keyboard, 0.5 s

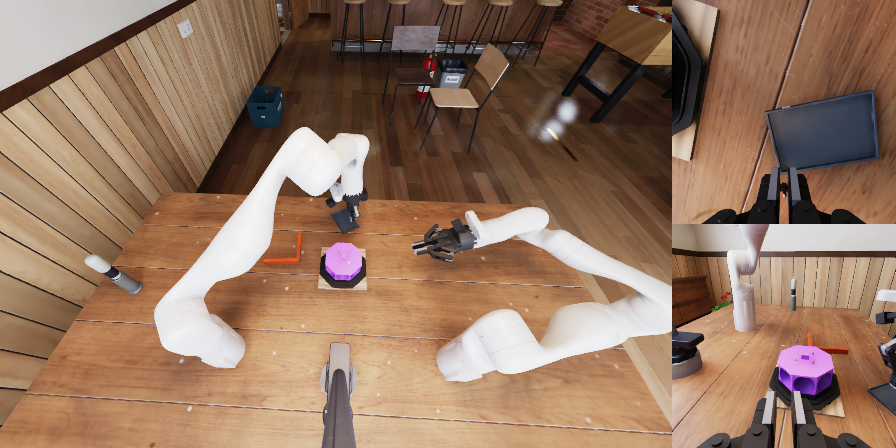R 262 641 411, -96 25 -11, -12 -1 99, 12. L 65 741 624, 7 100 -3, -26 4 96, 6. Camera 819, 0 79 62, 100 0 0

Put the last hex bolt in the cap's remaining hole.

L> a10 r8 s26 i1 e29 l10 x6
